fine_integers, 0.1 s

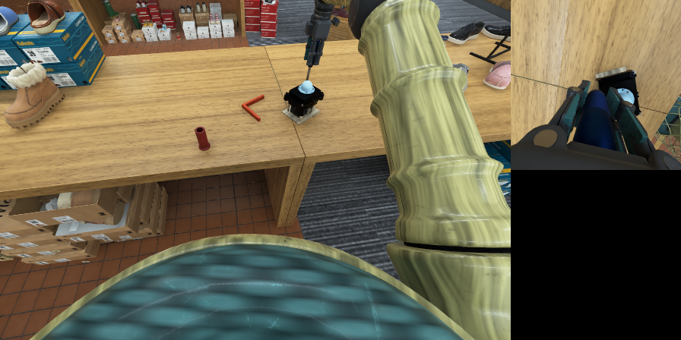R 1039 -184 216, 1 2 -100, -99 -17 -2, 31. Base. Camera 123 4 657, 59 3 -81, 6 -100 0
103949,-18354,21625,-23794,20092,81,3127,0,0,0

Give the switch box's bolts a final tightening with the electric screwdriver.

103862,-18339,21106,-23814,20106,118,0,-17,0,-1
